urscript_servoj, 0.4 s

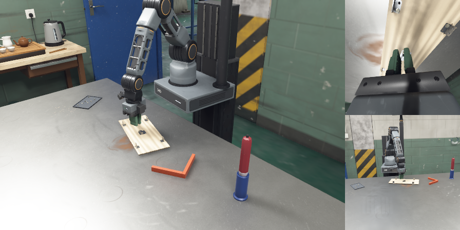R joints -21 34 118 0 29 -88, 429 142 818, -1 0 -100, -95 -32 1, 11. Torso joints 480. Base. Camera 964 1217 1477, -50 -73 -47, -82 57 -2
servoj([-0.3662, 0.5895, 2.0534, -0.0007, 0.5009, -1.5307])
rq_move(226)
set_torso([0.480])
set_base([0.000, 0.000, 0.0000])

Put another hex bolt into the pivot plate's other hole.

servoj([-0.2813, 0.5381, 2.0854, -0.0464, 0.5311, -1.1828])
set_base([0.000, 0.000, 0.0002])
